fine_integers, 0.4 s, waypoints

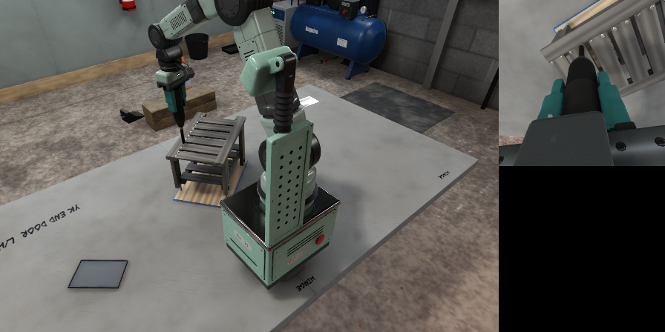R 446 43 1120, 0 0 -100, 34 -94 0, 37. Camera -491 473 1644, 63 -48 -61, -62 -79 -2
44594,4349,112042,30935,5363,-84,3713

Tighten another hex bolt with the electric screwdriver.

44598,4347,111634,30929,5361,-66,2717
